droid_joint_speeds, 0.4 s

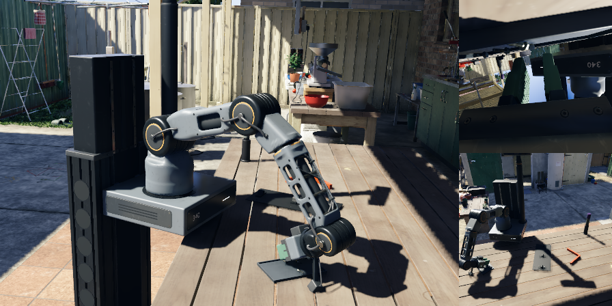R joints 12 65 77 16 94 12, 443 -30 37, -73 42 -54, -51 -86 1, 21. Torso joints 480. Base. Camera 817 -1078 571, -45 86 -25, 88 47 3

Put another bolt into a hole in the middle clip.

[-0.01, 0.04, -0.03, -0.01, -0.01, -0.01, 0.84, 0.000, 0.000, 0.000, 0.000]
